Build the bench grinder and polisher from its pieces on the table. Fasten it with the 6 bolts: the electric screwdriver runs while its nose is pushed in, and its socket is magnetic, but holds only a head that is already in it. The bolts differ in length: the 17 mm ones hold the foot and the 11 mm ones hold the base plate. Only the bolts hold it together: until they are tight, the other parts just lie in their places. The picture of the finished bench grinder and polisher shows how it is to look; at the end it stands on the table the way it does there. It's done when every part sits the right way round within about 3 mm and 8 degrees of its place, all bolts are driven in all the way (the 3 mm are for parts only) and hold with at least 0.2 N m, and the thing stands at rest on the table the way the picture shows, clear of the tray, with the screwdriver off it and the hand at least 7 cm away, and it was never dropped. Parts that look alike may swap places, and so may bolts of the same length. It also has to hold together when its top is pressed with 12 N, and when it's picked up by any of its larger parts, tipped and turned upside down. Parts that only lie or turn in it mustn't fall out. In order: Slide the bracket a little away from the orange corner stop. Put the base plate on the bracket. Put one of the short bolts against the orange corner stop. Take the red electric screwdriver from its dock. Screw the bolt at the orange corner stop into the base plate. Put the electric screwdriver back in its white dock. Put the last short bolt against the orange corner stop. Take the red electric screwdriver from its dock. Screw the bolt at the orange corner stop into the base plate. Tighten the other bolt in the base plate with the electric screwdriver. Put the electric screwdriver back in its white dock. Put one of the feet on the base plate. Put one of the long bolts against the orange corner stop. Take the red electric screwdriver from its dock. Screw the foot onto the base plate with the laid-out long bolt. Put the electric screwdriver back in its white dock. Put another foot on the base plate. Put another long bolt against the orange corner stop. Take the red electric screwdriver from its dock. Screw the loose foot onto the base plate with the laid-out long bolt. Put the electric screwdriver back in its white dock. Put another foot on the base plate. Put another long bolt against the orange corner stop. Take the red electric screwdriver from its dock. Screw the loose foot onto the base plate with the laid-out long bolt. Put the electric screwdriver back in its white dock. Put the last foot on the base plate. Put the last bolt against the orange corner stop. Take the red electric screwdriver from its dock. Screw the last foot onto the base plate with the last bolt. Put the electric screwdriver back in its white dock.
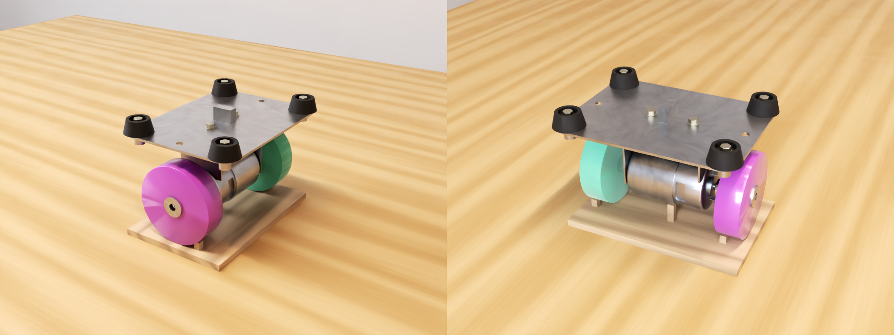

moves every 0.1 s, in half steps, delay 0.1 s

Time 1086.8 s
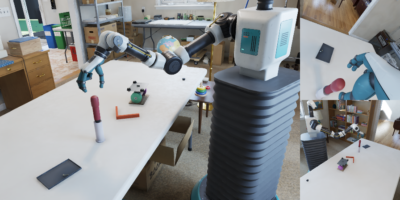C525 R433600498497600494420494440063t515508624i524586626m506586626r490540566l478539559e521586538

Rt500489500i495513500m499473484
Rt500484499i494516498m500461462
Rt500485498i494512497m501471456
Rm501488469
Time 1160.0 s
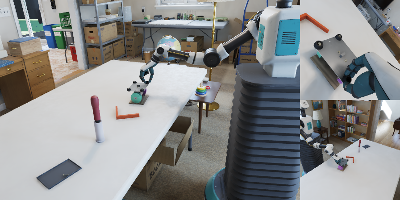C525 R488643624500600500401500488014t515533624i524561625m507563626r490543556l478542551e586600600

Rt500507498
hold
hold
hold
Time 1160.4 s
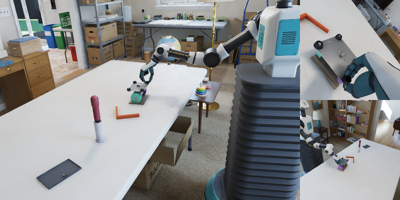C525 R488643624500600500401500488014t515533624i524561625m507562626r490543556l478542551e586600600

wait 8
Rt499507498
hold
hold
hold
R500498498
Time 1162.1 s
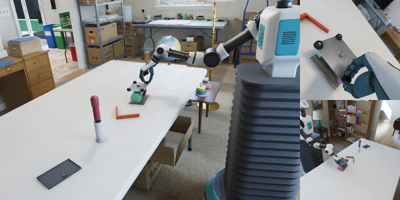C525 R488643624500600500401500488014t515533624i524561625m507562626r490543556l478542551e586600600

R500502498
hold
R502496498m499494498
Rt500508498
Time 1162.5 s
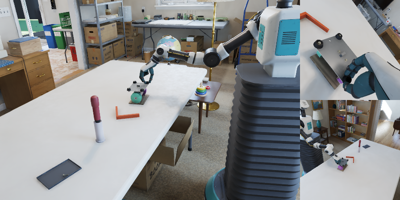C525 R488643624500600501401500488014t515532624i524561625m506562625r490543556l478542551e586600600

hold
Rm500495498
hold
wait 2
Rt500505499i500499500m500496499
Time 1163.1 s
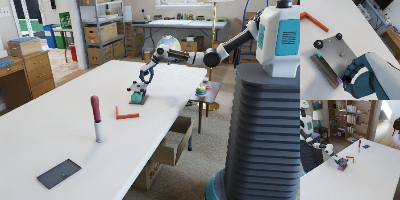C525 R488643624500600501401500488016t515531624i524561625m506563626r490543556l478542551e586600600

Rt500501500i500499500m500499500
Rt500498500i500502500m500502500
Rt500498500m500502500
Ri500502500
hold
Rt500498500i500502500m500503500
Ri500502500
Rt500498500i500502500r500499502l500499501
Ri500502500r500498506l501498505
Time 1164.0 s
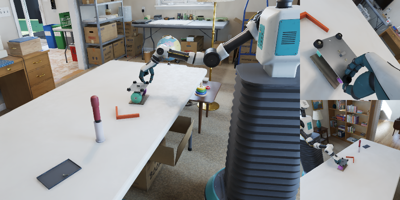C525 R488643624500600501401500488023t515528624i524565625m506567626r490543556l478542551e586600600

Rt500496500i500505500m500503499r500499504l500499504
Rr500498504l500500504
Rm500502500r500499505l501499504
Rl501499504
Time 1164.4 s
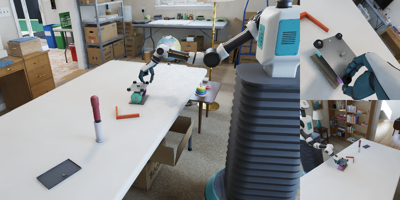C525 R488643624500600501401500488030t515525624i524569625m506570625r490540561l478540556e586600600

Rt500499500r500501503
hold
Rr500500501l500500501
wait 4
R502490498
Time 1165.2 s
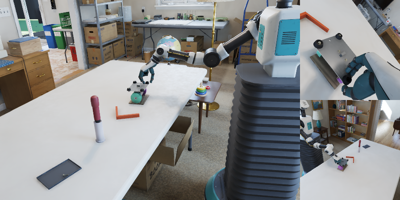C525 R488643624500600501401500488031t515524624i524570625m506570625r490540566l479539560e586600600

R502484498
R502474498
R500464498
R500458498
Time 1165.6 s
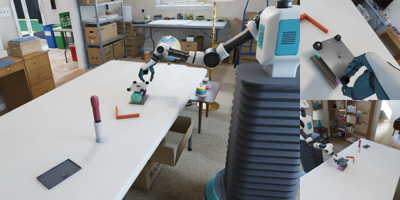C525 R488639624500600501401500488031t515524624i524570625m506570625r490540566l479539560e586599600

R502458498
R502466498
R502474498
hold
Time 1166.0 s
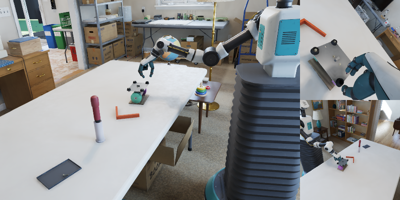C525 R488632624500600501401500488031t515524624i524570625m506570625r490540566l479539560e585598601

hold
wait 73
Rt500495501i499506502m500495497
Rt500484502i497518503m499482485
Rt500474501i496527501m499475467
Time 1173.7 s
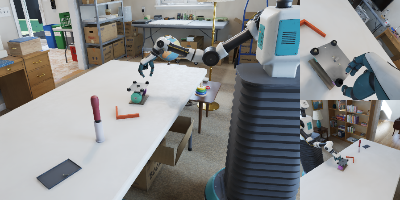C525 R488632624500600501401500488034t515521625i523574627m506566623r490540566l479539560e585598601

Rt501473498i494526497m500482459
Rt500480497i494517496
Rm501499484
hold
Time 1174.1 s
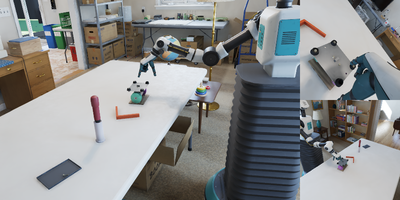C525 R488632624500600501401500488068t515490624i516603625m506544580r490540566l479539560e585598601

Rm500500496
hold
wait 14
R500494498t500510501i499495501
R502490498t500516501i499488501
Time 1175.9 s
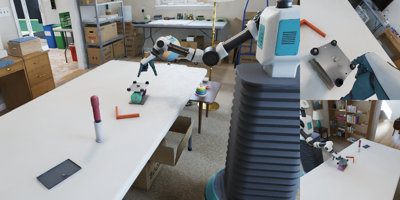C525 R488632624500600501401500488067t515491624i515602625m506544574r490540566l479539560e585598601

R504486501t500514498i500489500
R512488511t500511493i500493498
R520492522500500502500t501511486i500491488
R535504538499498504500t501510485i501488482
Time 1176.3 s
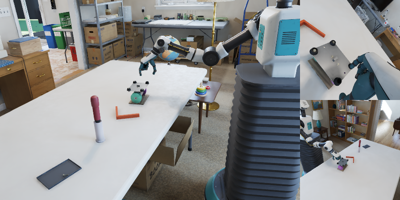C525 R490630627499600501401499488040t515510617i515586622m506544574r490540566l479539560e586599603

R547514552499498506500t501511489i501490485
R561524563499496506500t501512495i501491493
R572530568500494508500t501511499i501490499
R581528565502492509500t501509500i501488500
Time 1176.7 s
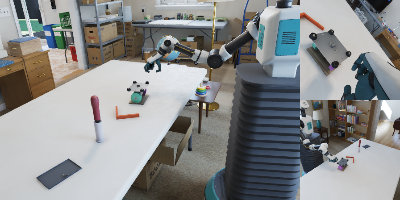C525 R502636640494600500401494485018t517524606i517572608m506544574r490540566l479539560e599607614

R588522559505488507500i502489500
R592514547505482507500i501495500
R598510532505478505500t500502500i500499500
R601504514505474503500t500497499i500497499m500500499r500500499l500500499
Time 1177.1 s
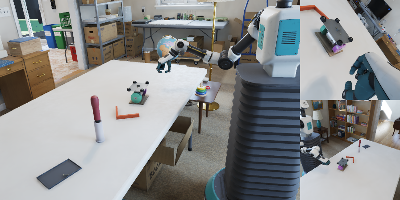C525 R521640651489599503404490473008t517530607i518563608m506544574r490540566l479539560e621612629

R601498494506468499500t500501498i501493497m500500497r500500497l500500497
R599496473503464496500t500504497i501491496m500500497l501500497
R596496458501462494500t500506498m500500497r500500497
R592498447500462492500t501505499i501497499m500500497r500500497l501501498
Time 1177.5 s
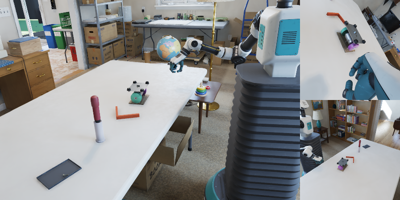C525 R541640647489599504413493450001t517533604i519555604m506543570r490540563l479539557e643606643

R586500440498464489500t500500502i499506503m500500502r500500502l500500502
R573500443494470489500m500499504r500500502l500500503
R561500451494474489500l500499503
R542500464496482491500t500499501m500500502r500500502
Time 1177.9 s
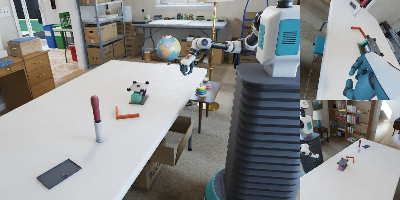C525 R558640635496600501427497432003t518534606i518560607m506542573r490540564l479539559e655596651

R528498475497488495500m500501501
R513498488m500501501
hold
hold
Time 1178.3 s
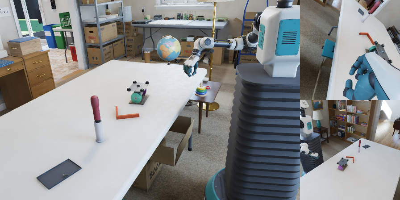C525 R562641632498600499431498428004t518533606i518561607m506543574r490540566l479539559e657593653

hold
R498498498500500498500
hold
B503505505
R500496498 B510515515
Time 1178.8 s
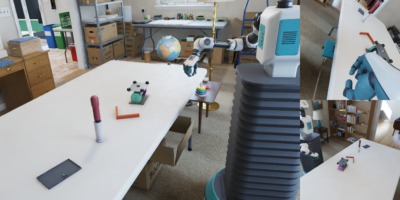C525 R561641632499600499431498428004t518533606i518561607m506543574r490540566l479539559e655594652

B519528528
B526539538
B529545543
B529544543
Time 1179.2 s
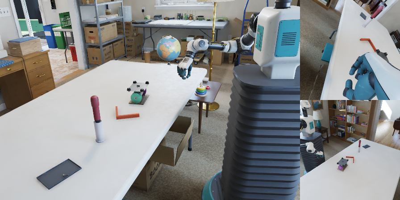C525 R543640612499600499437498422004t518533606i518561607m506543574r490540566l479539559e632596638

B526540539
B519529529
B511516517
B506508509
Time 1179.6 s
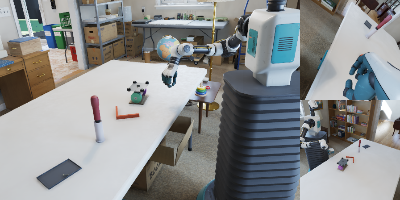C525 R523641586499600499446499416004t518533606i518561607m506543574r490540566l479539559e613593626

B511511513
B521521525
B530531536
B537538543
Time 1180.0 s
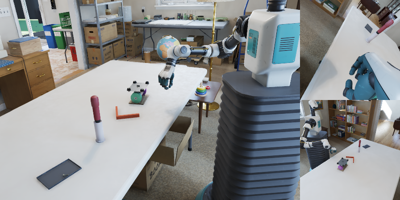C525 R515641576498600498451498413004t518533606i518561607m506543574r490540566l479539559e597595614

B538539545
B534535540
B526526531
B515515518
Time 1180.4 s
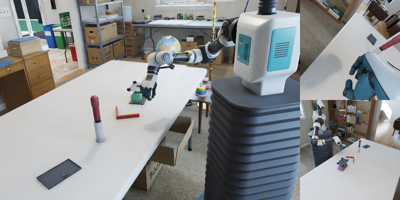C525 R492641541500600499462499408004t518533606i518561607m506543574r490540566l479539559e572594595

B506506508
B509506510
B520513520
B531521530
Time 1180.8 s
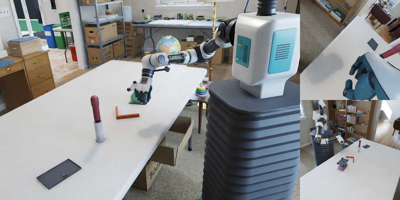C525 R488640534499600498466498406004t518533606i518561607m506543574r490540566l479539559e563594588

B538526537
B541528540
B539527539
B534524534
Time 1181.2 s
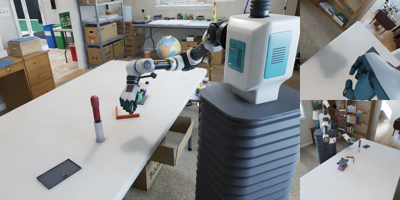C525 R469641502499600499476498403004t518533606i518561607m506543574r490540566l479539559e538595566

B525517525
B516510516
B507504508
B509504508
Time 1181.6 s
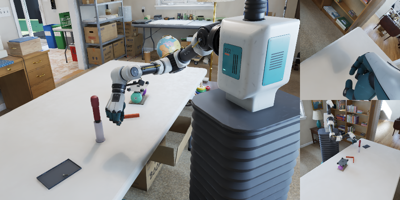C525 R461641485500600499483499401004t518533606i518561607m506543574r490540566l479539559e528593557

B519507517
B530512526
B538516533
B543518537
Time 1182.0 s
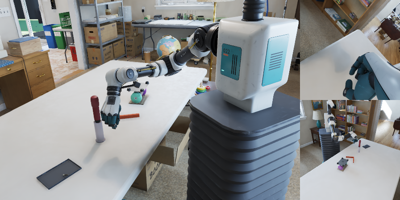C525 R453640472499600498489498401004t518533606i518561607m506543574r490540566l479539559e513596541

B542518537
B538516534
B532514529
B523510521
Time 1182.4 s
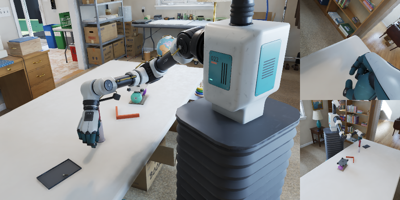C525 R439641441500600499499499400004t518533606i518561607m506543574r490540566l479539559e493594521

B512505512
hold
hold
hold
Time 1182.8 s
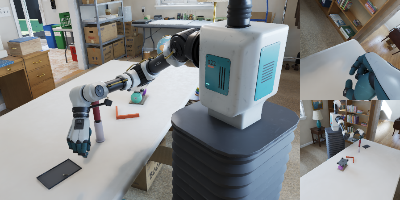C525 R437641434500600498503499400004t518533606i518561607m506543574r490540566l479539559e489593517

hold
hold
hold
hold
